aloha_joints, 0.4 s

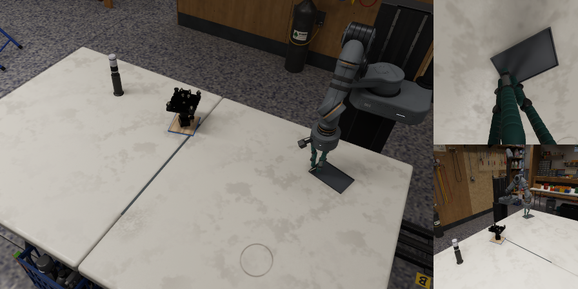R joints 57 -56 36 116 -4 38 168, 456 -119 21, -9 6 -99, 6 100 5, 21. Torso joints 676. Base. Camera 1522 -70 1098, -64 -29 -71, -45 89 4
[0.997, -0.984, 0.626, 2.031, -0.069, 0.670, 2.928, 0.16, 0.676, 0.000, 0.000, 0.000]

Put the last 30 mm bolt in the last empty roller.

[0.997, -0.983, 0.627, 2.030, -0.067, 0.672, 2.924, 0.00, 0.676, 0.000, 0.000, 0.000]
